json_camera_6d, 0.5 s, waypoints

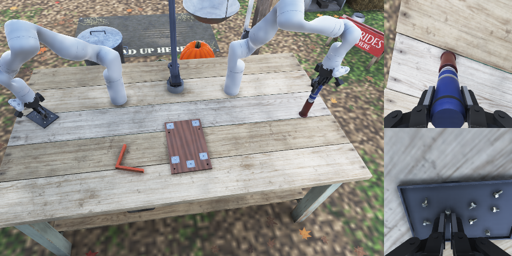R -777 -70 1375, 5 54 84, -81 -47 35, 6. L 631 -201 1323, -3 62 78, -88 36 -32, 34. Camera 1844, 3 -63 -78
{"right": {"position": [-0.777, -0.070, 1.375], "rotation": [-0.585, 0.698, -0.412, -0.810, -0.475, 0.345], "gripper": 0.006}, "left": {"position": [0.631, -0.201, 1.323], "rotation": [0.480, 0.697, -0.533, -0.877, 0.358, -0.321], "gripper": 0.034}}

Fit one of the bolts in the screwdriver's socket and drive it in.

{"right": {"position": [-0.778, -0.070, 1.373], "rotation": [-0.581, 0.696, -0.423, -0.813, -0.471, 0.343], "gripper": 0.000}, "left": {"position": [0.631, -0.204, 1.320], "rotation": [0.475, 0.700, -0.533, -0.879, 0.353, -0.319], "gripper": 0.000}}
